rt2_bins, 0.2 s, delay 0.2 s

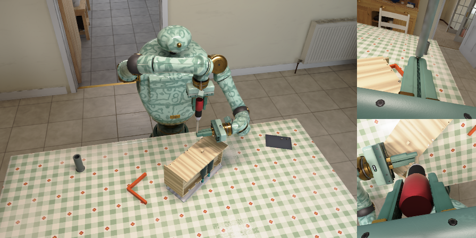R 472 48 445, 2 0 -100, 1 -100 0, 36. L 470 58 278, -1 -100 -7, -100 1 0, 2. Base. Camera 1487 -243 1318, -73 14 -67, 18 98 1

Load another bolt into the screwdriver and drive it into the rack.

0 128 128 128 128 128 128 255 128 128 131 128 128 128 254 128 128 128
